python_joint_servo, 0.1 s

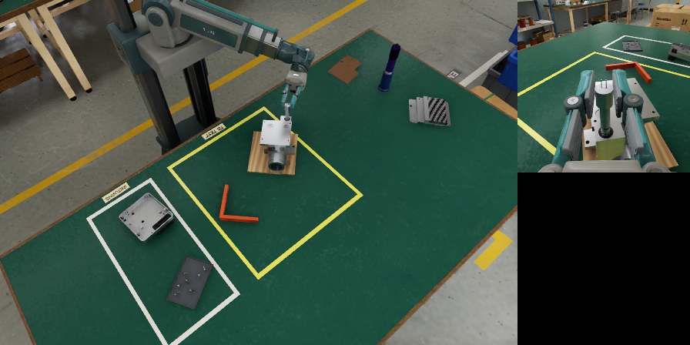R joints -38 72 41 40 -89 -93 -73, 585 133 195, 57 -82 0, -82 -57 2, 19. Torso joints 635. Base. Camera 1283 -489 1185, -45 31 -84, 62 78 -5
arm.servo_j([-0.665, 1.254, 0.041, 0.040, -1.550, -1.622, -1.271])
arm.gripper.move(0.019)
torso.move(0.635)
base.move(0.000, 0.000, 0.000)

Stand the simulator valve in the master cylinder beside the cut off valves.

arm.servo_j([-0.667, 1.224, 0.044, 0.042, -1.547, -1.623, -1.241])
arm.gripper.move(0.000)
